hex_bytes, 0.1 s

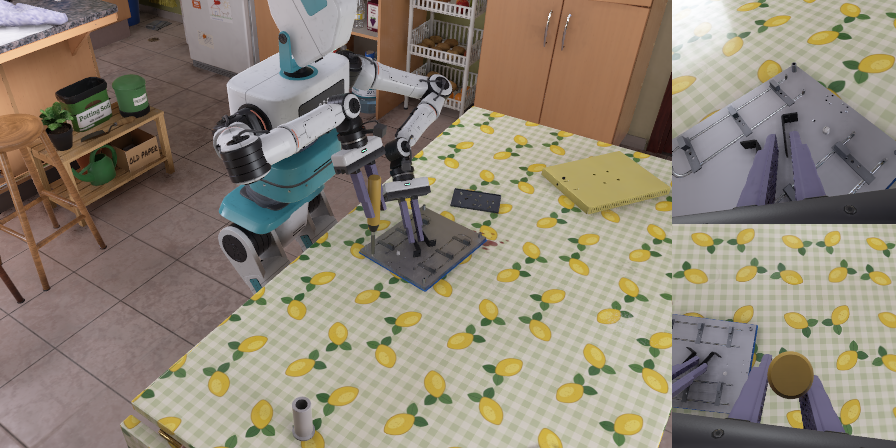R 81 901 1234, 29 91 -28, -70 0 -71, 31. L 207 1114 1383, 18 71 -68, -97 0 -25, 16. Base. Camera 1153, -1 61 79, 100 2 0

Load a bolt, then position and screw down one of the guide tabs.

800800800800800800FF27FB8027FD800800800FFF800800800
